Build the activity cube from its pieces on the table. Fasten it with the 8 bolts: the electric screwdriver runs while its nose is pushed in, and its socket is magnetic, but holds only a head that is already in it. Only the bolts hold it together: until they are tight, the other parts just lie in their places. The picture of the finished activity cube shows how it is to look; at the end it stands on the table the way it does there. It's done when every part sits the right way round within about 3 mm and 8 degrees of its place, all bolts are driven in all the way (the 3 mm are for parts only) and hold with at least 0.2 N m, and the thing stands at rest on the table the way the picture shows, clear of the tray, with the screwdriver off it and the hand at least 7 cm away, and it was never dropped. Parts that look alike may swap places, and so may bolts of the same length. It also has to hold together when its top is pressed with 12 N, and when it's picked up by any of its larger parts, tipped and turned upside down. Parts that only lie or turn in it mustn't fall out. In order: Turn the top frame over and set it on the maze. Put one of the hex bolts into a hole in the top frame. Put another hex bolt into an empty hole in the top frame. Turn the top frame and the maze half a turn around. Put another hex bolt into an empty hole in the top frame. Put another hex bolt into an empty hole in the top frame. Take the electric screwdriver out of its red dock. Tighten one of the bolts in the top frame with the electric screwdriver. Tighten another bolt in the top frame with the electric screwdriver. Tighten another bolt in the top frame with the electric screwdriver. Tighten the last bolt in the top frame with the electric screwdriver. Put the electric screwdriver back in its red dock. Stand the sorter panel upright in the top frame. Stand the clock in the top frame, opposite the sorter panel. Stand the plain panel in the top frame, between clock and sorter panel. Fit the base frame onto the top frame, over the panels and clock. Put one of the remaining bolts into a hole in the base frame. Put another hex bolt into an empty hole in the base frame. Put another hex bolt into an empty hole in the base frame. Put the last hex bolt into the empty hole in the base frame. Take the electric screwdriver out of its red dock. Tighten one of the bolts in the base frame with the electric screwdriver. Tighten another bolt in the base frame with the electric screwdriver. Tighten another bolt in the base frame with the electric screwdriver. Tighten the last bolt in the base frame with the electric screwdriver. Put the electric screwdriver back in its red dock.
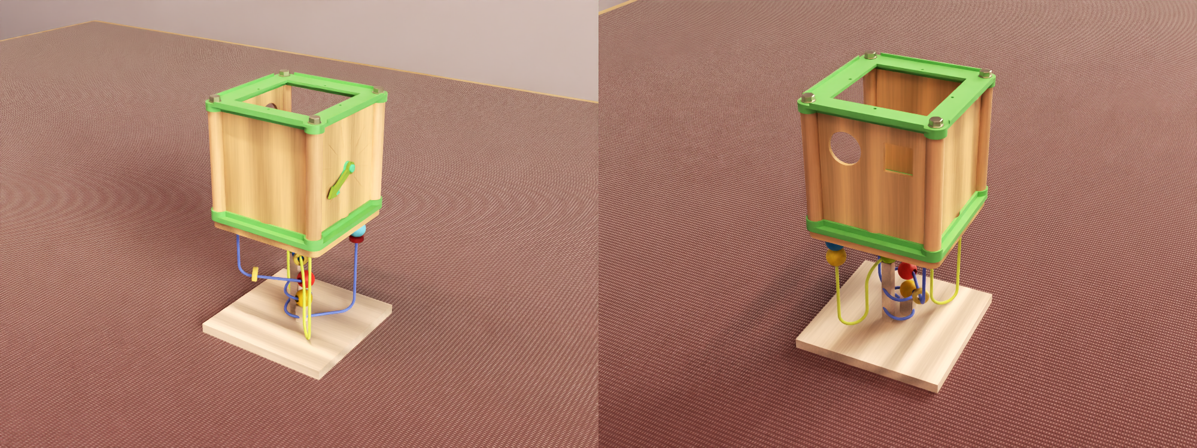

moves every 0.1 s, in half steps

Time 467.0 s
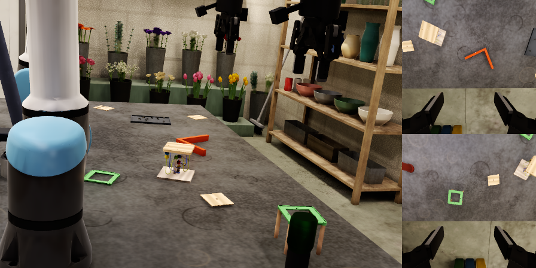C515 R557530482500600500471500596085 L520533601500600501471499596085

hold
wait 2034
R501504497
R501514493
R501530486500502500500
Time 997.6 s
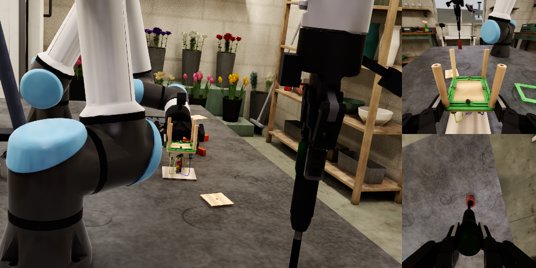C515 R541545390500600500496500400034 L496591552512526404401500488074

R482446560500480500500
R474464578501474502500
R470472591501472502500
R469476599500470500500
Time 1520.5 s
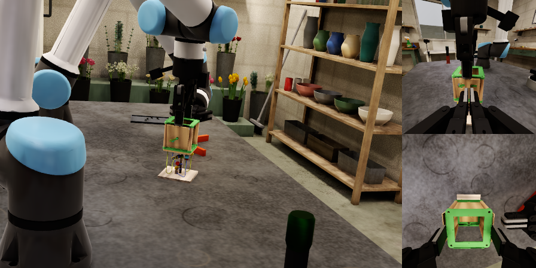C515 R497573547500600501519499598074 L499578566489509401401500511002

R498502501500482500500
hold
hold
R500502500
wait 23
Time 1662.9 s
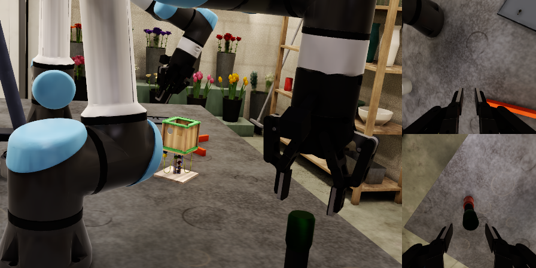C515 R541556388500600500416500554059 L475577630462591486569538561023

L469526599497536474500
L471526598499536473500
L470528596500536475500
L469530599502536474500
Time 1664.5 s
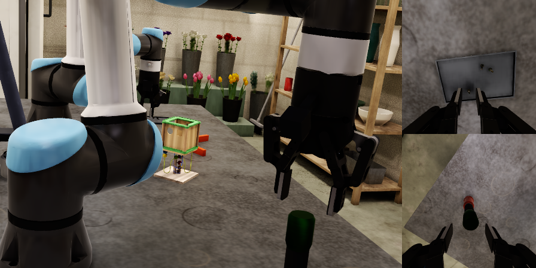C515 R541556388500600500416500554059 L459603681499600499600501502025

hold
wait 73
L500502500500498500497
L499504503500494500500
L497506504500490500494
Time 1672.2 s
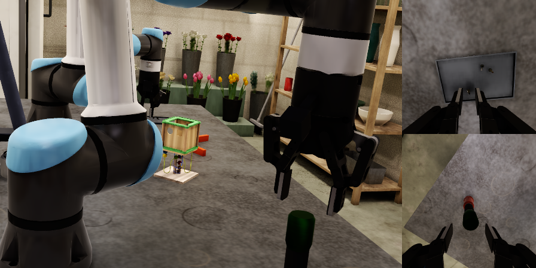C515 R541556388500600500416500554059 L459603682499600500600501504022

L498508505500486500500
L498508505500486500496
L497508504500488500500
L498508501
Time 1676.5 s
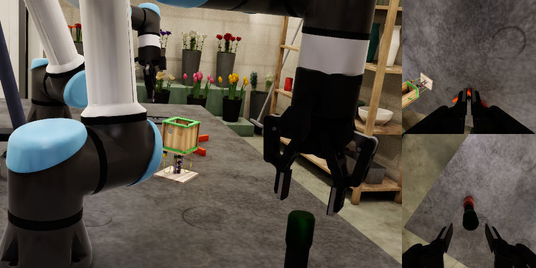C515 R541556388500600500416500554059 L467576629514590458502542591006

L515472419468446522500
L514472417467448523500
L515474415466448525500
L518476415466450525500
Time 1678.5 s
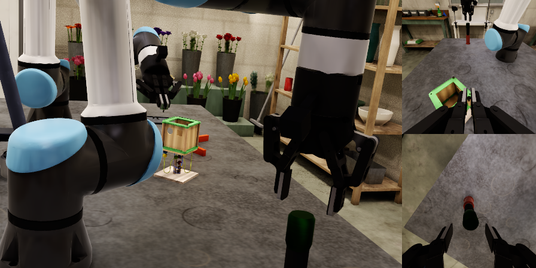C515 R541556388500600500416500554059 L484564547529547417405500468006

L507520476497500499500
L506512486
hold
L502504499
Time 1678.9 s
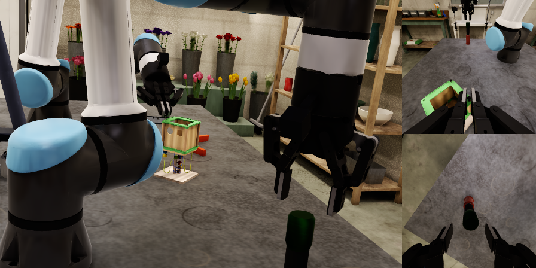C515 R541556388500600500416500554059 L485567543529546416405500468006

hold
L500500500
hold
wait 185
L498502501
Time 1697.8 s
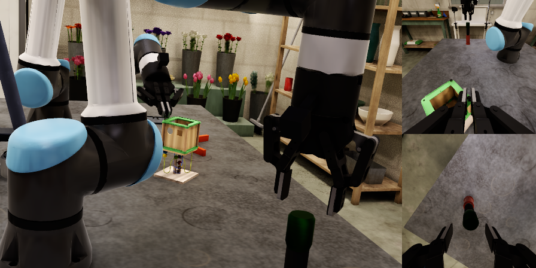C515 R541556388500600500416500554059 L485567543529546416405500468006

L497504499
L497504499
hold
hold
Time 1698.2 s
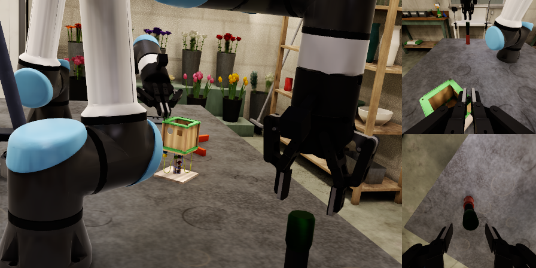C515 R541556388500600500416500554059 L485568543529546416405500468006

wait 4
L500502500
L500504500500498500500
L500504500
L500506500
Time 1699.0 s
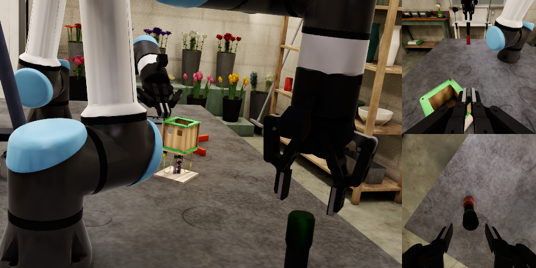C515 R541556388500600500416500554059 L485568543530546416406501467006

hold
L500508500
L499506498
hold
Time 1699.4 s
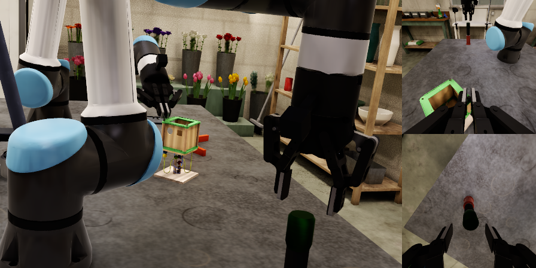C515 R541556388500600500416500554059 L485568543530545416406501467006

L501504497
hold
hold
L501506497
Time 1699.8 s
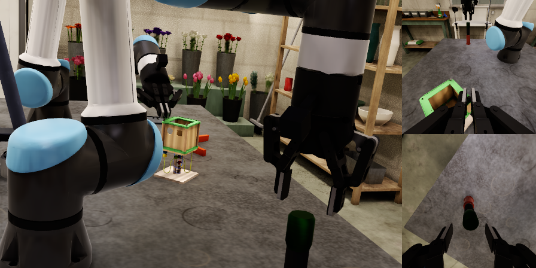C515 R541556388500600500416500554059 L485568543530546416406501467006

hold
hold
L504504498
hold
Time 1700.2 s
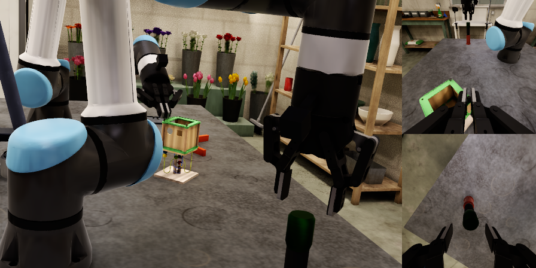C515 R541556388500600500416500554059 L485568543530546416406500467006

hold
L498502501
hold
L500502500
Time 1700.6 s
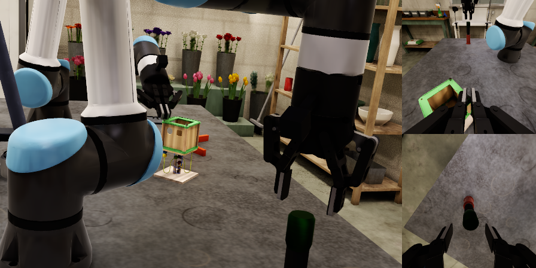C515 R541556388500600500416500554059 L485569543530546416406500467006

L501504502
L501504502
hold
L500502500
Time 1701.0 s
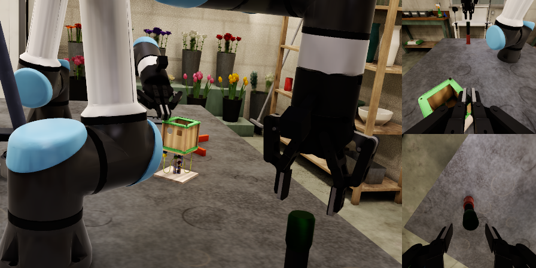C515 R541556388500600500416500554059 L485569543530546416406500467006

hold
hold
hold
hold
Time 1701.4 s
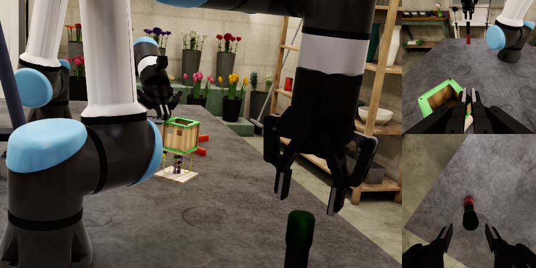C515 R541556388500600500416500554059 L485569543530546416406500467006

hold
hold
hold
hold
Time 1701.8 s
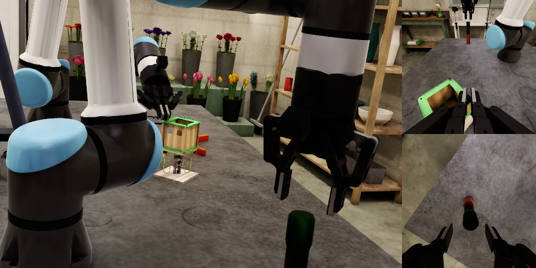C515 R541556388500600500416500554059 L485569543530546416406500467006

hold
hold
hold
hold
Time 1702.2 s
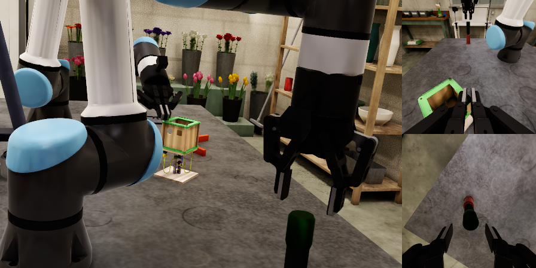C515 R541556388500600500416500554059 L485569543530546416406500467006

hold
hold
hold
hold
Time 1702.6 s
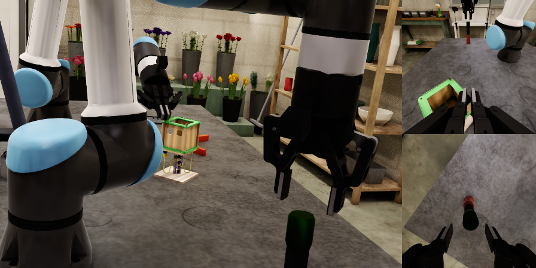C515 R541556388500600500416500554059 L485569543530546416406500467006

hold
hold
hold
hold
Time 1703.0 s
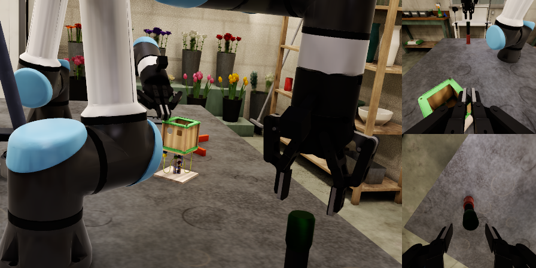C515 R541556388500600500416500554059 L485569543530546416406500467006

hold
hold
hold
hold
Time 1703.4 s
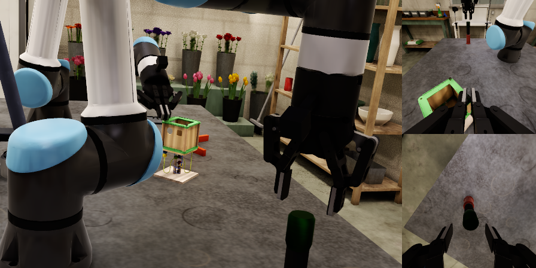C515 R541556388500600500416500554059 L485569543530546416406500467006

hold
hold
hold
hold
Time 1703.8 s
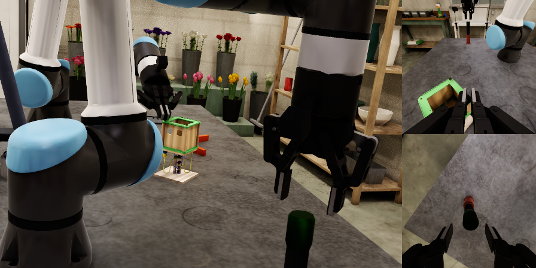C515 R541556388500600500416500554059 L485569543530546416406500467006

hold
hold
hold
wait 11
L500502500500500500514
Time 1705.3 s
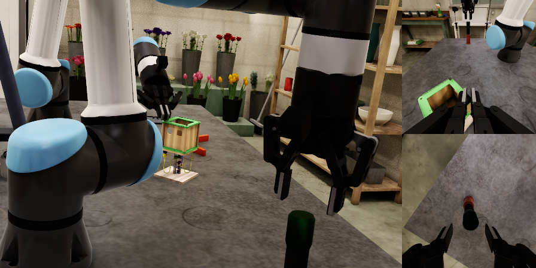C515 R541556388500600500416500554059 L485569543530546416406500467006

L500502500500500500506
hold
hold
hold
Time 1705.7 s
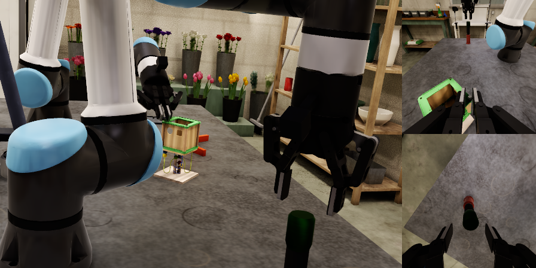C515 R541556388500600500416500554059 L485570543530546416406500467012

hold
hold
hold
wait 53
L499496503
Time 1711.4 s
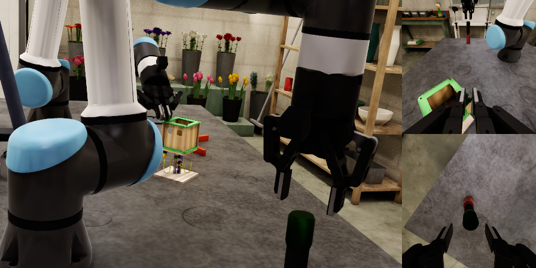C515 R541556388500600500416500554059 L485570543530546416406500467012

L498490508
L497480515
L494470523504502498500
L492464536509506495500
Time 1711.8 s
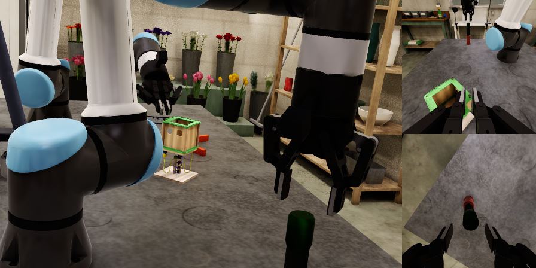C515 R541556388500600500416500554059 L484566546529546416405501467012

L490468553516512491504
L489480572525518484500
L489494585532524480497
L490502594538530477500
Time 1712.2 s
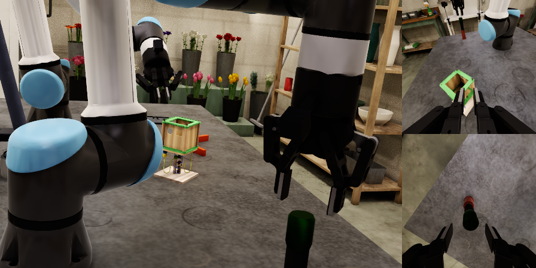C515 R541556388500600500416500554059 L482561561525555421403516481014

L489508601541534475500
L486514605542538477500
L486514610543540479500
L486518610540542481500
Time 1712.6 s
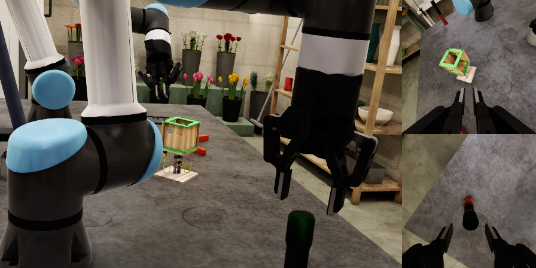C515 R541556388500600500416500554059 L479563580518570431406533510014

L489520606539544484504
L489522606537548485500
L489522606536550487500
L491524605534548491500
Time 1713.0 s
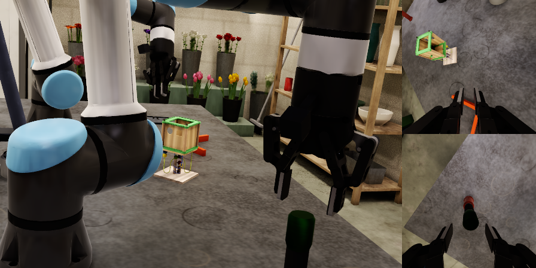C515 R541556388500600500416500554059 L476568606507586449424538553018

L492526607532550492500
L491528609531552495500
L493526609529552495503
L491528609529554498500
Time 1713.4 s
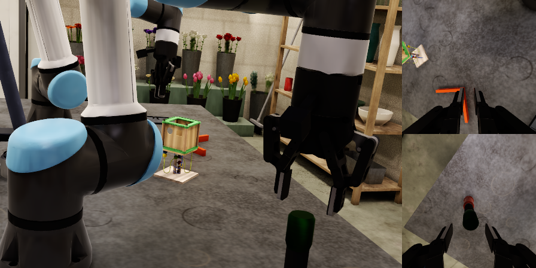C515 R541556388500600500416500554059 L474573629496594466452528583019

L490528608528554501504
L491530609527556504500
L490530608524556507500
L491532605521554509500
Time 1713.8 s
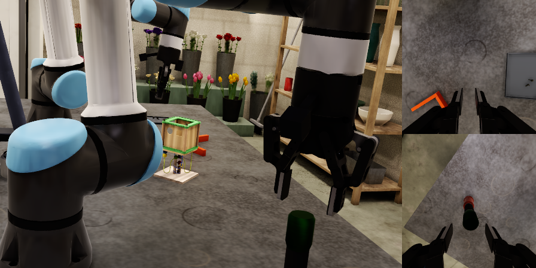C515 R541556388500600500416500554059 L472578649486598484485514598023

L492534607522554511500
L491534605521554514500
L492534602517554516503
L492538602517554518500
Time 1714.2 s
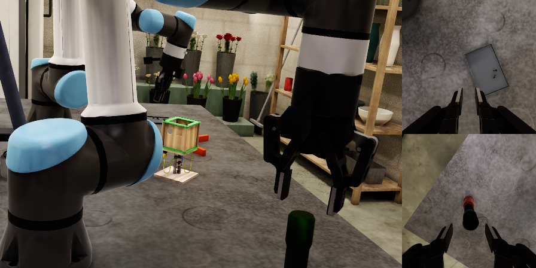C515 R541556388500600500416500554059 L470586674474596506530502595023

L492540591515548519500
L495546571511538517500
L495548550509528513500
L497548529508516507500
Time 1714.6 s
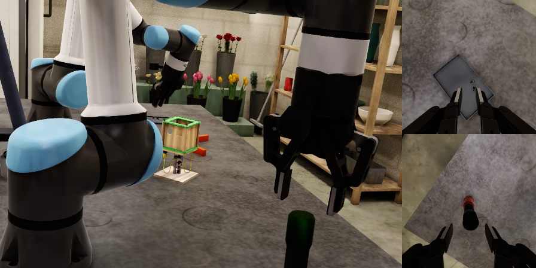C515 R541556388500600500416500554059 L468594688467592519554502584026

L500544513505508502500
L503532505
L501520502
L501510502
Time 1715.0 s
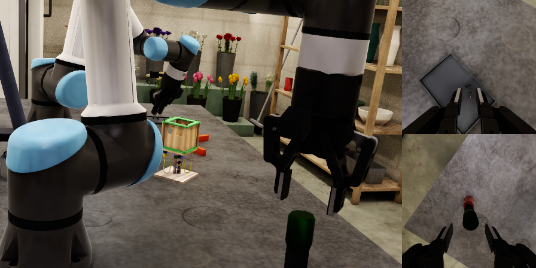C515 R541556388500600500416500554059 L468601691466591523558501581026

hold
hold
hold
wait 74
L500500500500502500495
